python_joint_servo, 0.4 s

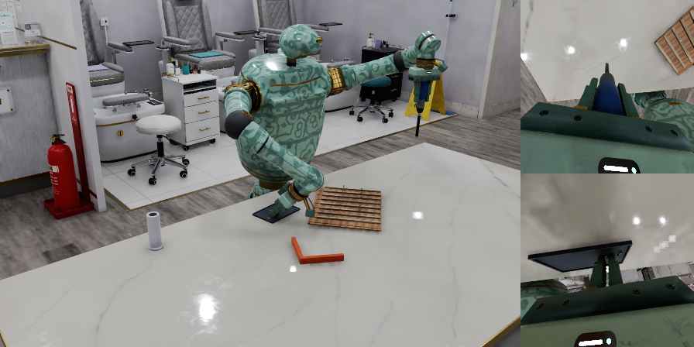R joints 105 39 -128 90 -104 110 -11, 398 -308 20, -63 -21 -75, 32 -95 0, 6. L joints 131 64 -92 101 164 -143 77, 465 359 333, 0 0 -100, -33 -94 0, 34. Torso joints 236. Base. Camera 1646 -1312 816, -74 56 -38, 60 80 0
right.servo_j([1.831, 0.686, -2.231, 1.577, -1.813, 1.926, -0.197])
right.gripper.move(0.006)
left.servo_j([2.284, 1.114, -1.600, 1.756, 2.861, -2.503, 1.341])
left.gripper.move(0.034)
torso.move(0.236)
base.move(0.000, 0.000, 0.000)

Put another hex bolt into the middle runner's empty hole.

right.servo_j([1.896, 0.690, -2.220, 1.618, -1.797, 1.974, -0.214])
right.gripper.move(0.000)
left.servo_j([2.287, 1.113, -1.601, 1.755, 2.864, -2.505, 1.342])
left.gripper.move(0.000)
